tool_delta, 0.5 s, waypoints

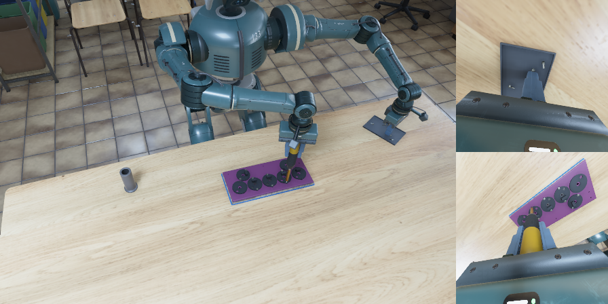R 218 843 702, 1 100 1, -99 1 12, 30. L 671 1013 958, 1 100 0, -75 0 -67, 0. Base. Camera 1031, 1 77 64, 100 -1 0

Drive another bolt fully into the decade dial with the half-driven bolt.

R500499504500500500470 L500500506500499500500 B500500500
